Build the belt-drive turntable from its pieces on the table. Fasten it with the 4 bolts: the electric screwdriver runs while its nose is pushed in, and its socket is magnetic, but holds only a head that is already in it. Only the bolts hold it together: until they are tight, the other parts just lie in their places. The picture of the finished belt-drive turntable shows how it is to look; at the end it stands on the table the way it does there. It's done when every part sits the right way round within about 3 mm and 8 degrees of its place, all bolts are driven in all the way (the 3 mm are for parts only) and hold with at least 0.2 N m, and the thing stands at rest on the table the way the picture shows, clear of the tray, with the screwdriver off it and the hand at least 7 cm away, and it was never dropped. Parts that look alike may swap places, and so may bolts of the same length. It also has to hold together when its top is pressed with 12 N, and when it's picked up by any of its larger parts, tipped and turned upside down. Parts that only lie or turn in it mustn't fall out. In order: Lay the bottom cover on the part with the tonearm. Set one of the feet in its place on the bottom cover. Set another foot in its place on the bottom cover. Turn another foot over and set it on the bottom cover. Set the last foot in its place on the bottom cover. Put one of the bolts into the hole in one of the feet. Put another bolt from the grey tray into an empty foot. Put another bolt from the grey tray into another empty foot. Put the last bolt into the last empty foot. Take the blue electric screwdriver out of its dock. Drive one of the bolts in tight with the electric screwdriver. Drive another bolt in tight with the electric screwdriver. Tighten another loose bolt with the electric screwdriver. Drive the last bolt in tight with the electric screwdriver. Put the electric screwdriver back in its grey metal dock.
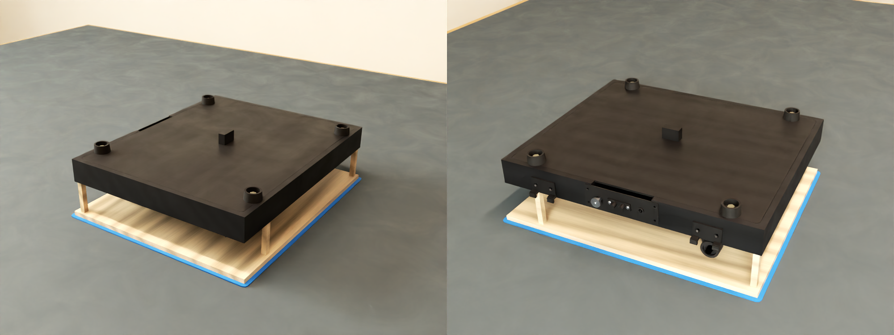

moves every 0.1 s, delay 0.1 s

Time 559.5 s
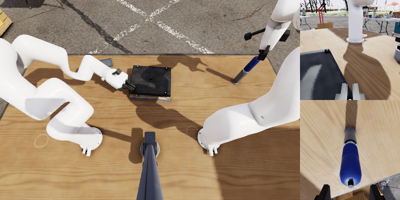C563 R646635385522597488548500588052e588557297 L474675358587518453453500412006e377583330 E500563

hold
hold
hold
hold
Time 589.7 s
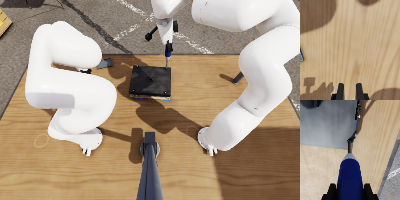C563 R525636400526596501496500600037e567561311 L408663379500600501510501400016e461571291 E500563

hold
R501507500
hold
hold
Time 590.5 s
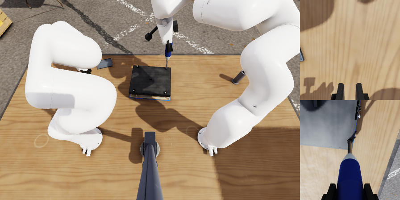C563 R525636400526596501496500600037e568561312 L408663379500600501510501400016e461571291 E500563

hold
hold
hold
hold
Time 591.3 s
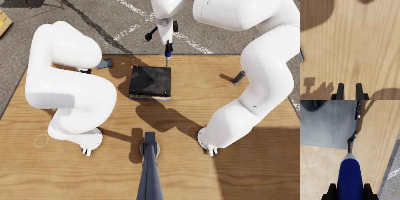C563 R525636400526596501496500600037e568561312 L408663379500600501510501400016e461571291 E500563

hold
hold
R501504500
R501500500
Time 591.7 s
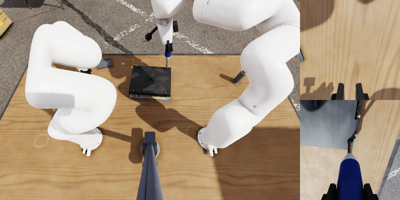C563 R525636400526596501496500600037e568561312 L408663379500600501510501400016e461571291 E500563

R501494500
R502490500
R504486499
R506483500500500500500
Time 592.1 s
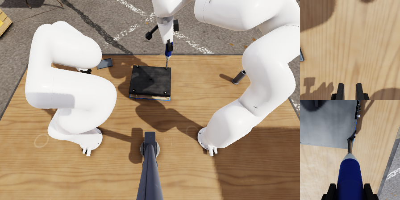C563 R526633399526597501496500600037e569561311 L408663379500600501510501400016e461571291 E500563

R506489500500500501500
R506494501
R504497500500500501500
R503500500
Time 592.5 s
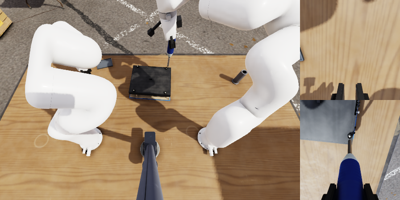C563 R528629400525597501496500600037e570560309 L408663379500600501510501400016e461571291 E500563

hold
hold
hold
hold
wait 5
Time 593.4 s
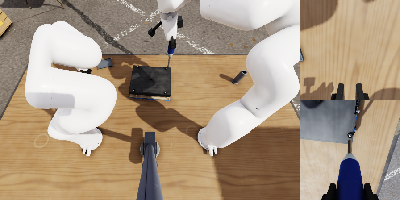C563 R529630400524597501496500600037e570560309 L408663379500600501510501400016e461571291 E500563

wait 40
R497497500
R493496501
R485496501
R477497501
R464497503
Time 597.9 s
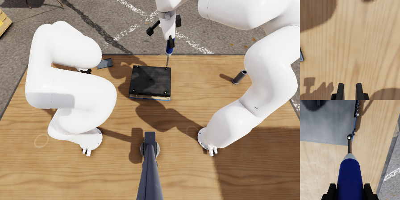C563 R526629400524597501496500600037e569561310 L408663379500600501510501400016e461571291 E500563

R454497505
R448499505
R445498505
R446499505
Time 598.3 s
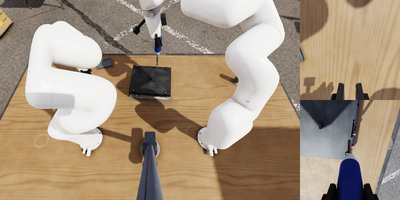C563 R507628402524597501496500600037e560567320 L408663379500600501510501400016e461572291 E500563

R449499506
R458500504
R470500502
R483500502
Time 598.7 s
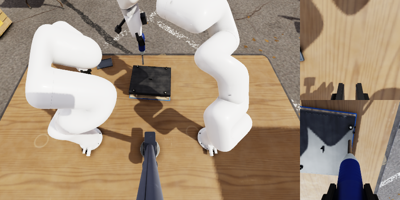C563 R486629403525597501496500600037e545580330 L408663379500600501510501400016e461572291 E500563

R492501501
hold
hold
R500498500
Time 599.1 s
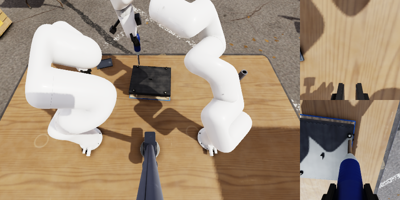C563 R481630404524597501496500600037e541586332 L408663379500600501510501400016e461571291 E500563

hold
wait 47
R497500500
R495502499
R494504499
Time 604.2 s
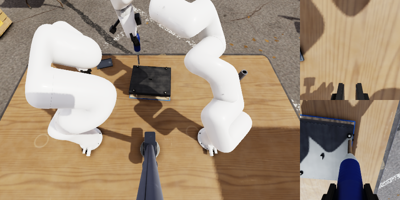C563 R481630404524597501496500600037e540587332 L408663379500600501510501400016e461571291 E500563

R494503500
R496503500
R498503500
R499502500
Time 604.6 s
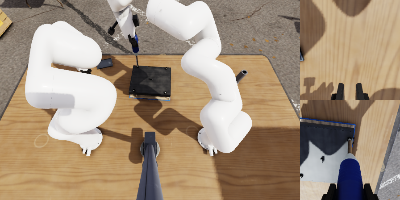C563 R479631404524597501496500600037e539588333 L408663379500600501510501400016e461571291 E500563

R500501500
R501501500
R501501500
R500501500
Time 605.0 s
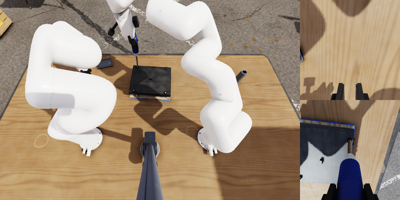C563 R479633404524597501496500600037e539588332 L408663379500600501510501400016e461571291 E500563

R500502499
hold
R500502500
hold
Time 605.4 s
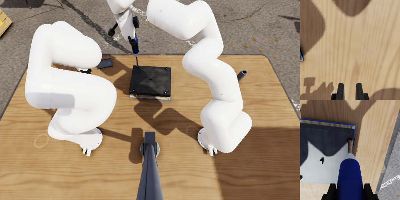C563 R479633403524597501496500600037e540587332 L408663379500600501510501400016e461571291 E500563

R501501500
R501501499
hold
R501501500
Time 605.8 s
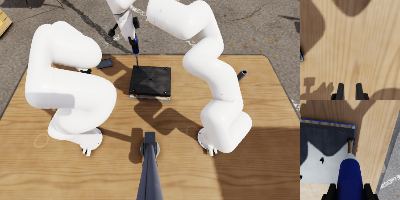C563 R479634403524597501496500600037e540586332 L408663379500600501510501400016e461571291 E500563

hold
hold
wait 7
R500502500
R500504500
